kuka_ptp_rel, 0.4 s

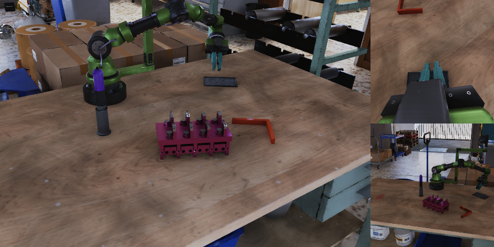R joints -63 65 52 69 -127 140 90, 136 453 87, 61 -40 -69, -49 -87 7, 12. Camera 1270 -463 631, -72 49 -49, 55 84 2

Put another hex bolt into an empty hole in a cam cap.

PTP_REL {A1 -0.16, A2 6.43, A3 3.32, A4 -3.93, A5 0.04, A6 -4.80, A7 8.85}
